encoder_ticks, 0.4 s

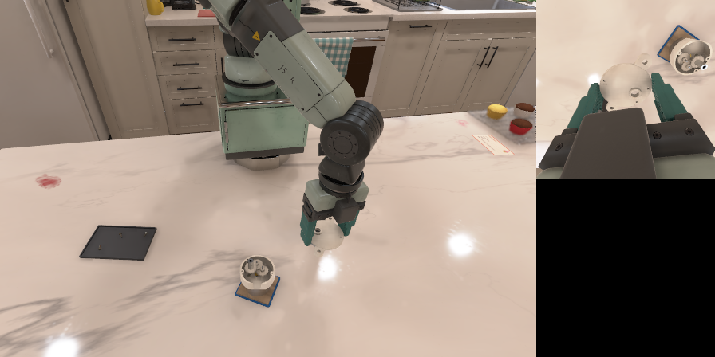R joints 24 57 49 99 -53 53 40, 490 40 150, -4 -2 -100, 13 -99 1, 70. Camera 847 -150 596, -76 16 -63, 19 98 2
2327,2691,2604,3178,1449,2652,2508,70

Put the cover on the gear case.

2434,2704,2580,3179,1419,2645,2385,50
